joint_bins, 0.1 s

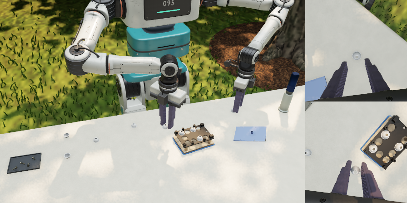R joints 73 32 -88 104 -105 87 -51, 422 -110 96, -1 1 -100, 84 55 0, 24. L joints 85 58 -116 117 -107 65 -78, 365 263 37, 0 0 -100, -63 78 0, 44. Torso joints 390. Base. Camera 1190 -456 831, -75 28 -60, 35 94 0

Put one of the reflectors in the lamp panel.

129 115 129 120 128 131 137 42 128 128 128 128 128 128 128 87 128 128 128 128
